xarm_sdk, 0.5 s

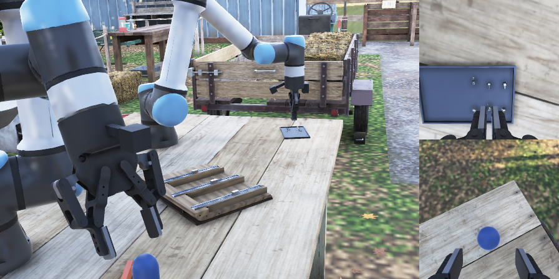R 541 -663 259, 37 -20 -91, -45 -89 1, 60. L 534 663 70, 0 -1 -100, -30 95 0, 6. Camera 804 -1100 524, -32 90 -30, 95 32 -5
right.set_servo_cartesian([540.9, -662.8, 258.8, 179.6, -24.8, -26.9])
right.set_gripper_position(597)
left.set_servo_cartesian([533.8, 663.3, 69.6, -179.8, -0.3, -162.7])
left.set_gripper_position(56)

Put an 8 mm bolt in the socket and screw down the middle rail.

right.set_servo_cartesian([562.2, -673.0, 212.2, 179.6, -24.9, -26.8])
left.set_gripper_position(73)
